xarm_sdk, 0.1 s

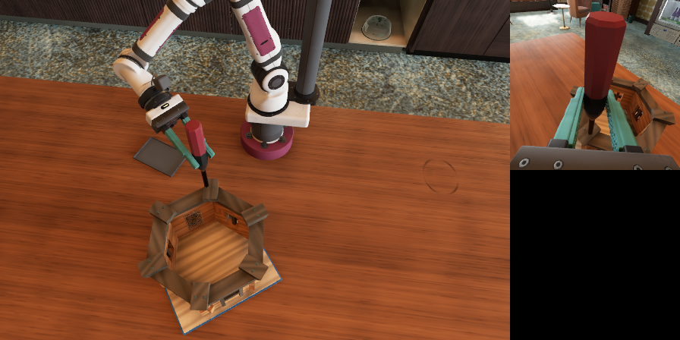R 305 -115 316, 59 69 -42, 76 -65 0, 30. Camera 707 46 936, -53 -6 -85, -12 99 0
arm.set_servo_cartesian([305.4, -115.1, 316.4, 180.0, -65.1, 49.8])
arm.set_gripper_position(314)

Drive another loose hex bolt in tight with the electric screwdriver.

arm.set_servo_cartesian([303.9, -115.5, 315.3, 180.1, -65.1, 49.8])
arm.set_gripper_position(2)
